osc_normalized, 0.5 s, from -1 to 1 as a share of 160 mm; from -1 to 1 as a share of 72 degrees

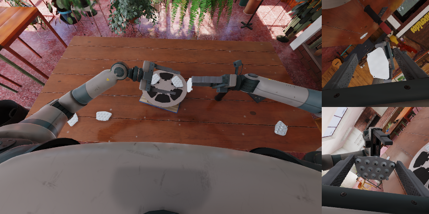R 459 -123 281, 1 100 -2, 49 -2 -87, 102. L 472 -51 249, 0 -96 -28, 81 -17 57, 88. Base. Camera 117 2 709, 43 2 -90, 5 -100 0

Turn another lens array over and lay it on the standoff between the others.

[0.001, -0.003, 0.003, 0.006, 0.001, 0.000, -0.44, -0.101, -0.139, 0.106, -0.127, 0.047, 0.008, -0.38, 0.000, 0.000, 0.000]
